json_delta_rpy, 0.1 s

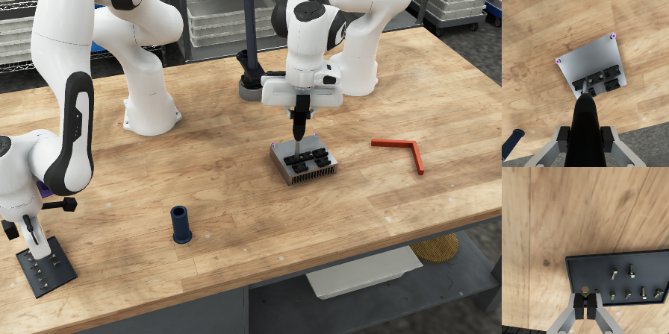R 490 -695 44, 0 0 -100, 97 26 0, 3. L 413 -7 201, 0 0 -100, 34 94 0, 34. Camera 1307 -427 917, -70 22 -68, 30 95 0

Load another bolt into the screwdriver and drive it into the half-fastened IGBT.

{"right": {"position": {"x": -0.1, "y": 1.2, "z": 0.5}, "grip": 0.07}, "left": {"position": {"x": -0.3, "y": 0.0, "z": 0.3}, "grip": 0.00}}
